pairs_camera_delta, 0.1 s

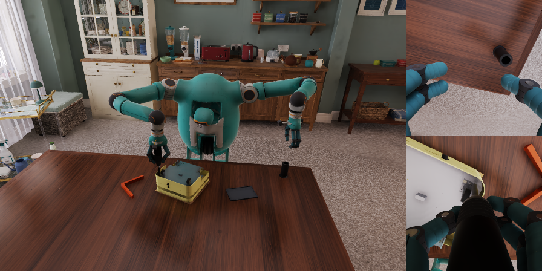R -224 124 1358, -3 89 46, -100 -3 -1, 21, tips 0 -19 145, 12 22 146, -12 16 146. L 439 39 1355, -1 89 46, -8 -46 88, 60, tips 0 39 138, 12 -38 138, -12 -38 138. Base. Camera 922, 1 -89 -46

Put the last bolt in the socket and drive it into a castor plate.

R: position x=+0 y=+4 z=+3 rotation rx=+0.3 ry=+0.1 rz=-0.1 grip=-15 thumb thumb_x=+0 thumb_y=+30 thumb_z=-16 index index_x=+0 index_y=-30 index_z=-15 middle middle_x=+0 middle_y=-18 middle_z=-7 | L: position x=+0 y=+0 z=-1 rotation rx=-0.1 ry=+0.0 rz=+0.0 thumb thumb_x=+0 thumb_y=-1 thumb_z=-1 index index_x=+0 index_y=+0 index_z=+0 middle middle_x=+0 middle_y=+0 middle_z=+0 | base forward=+0 left=+0 turn_left=+0.0
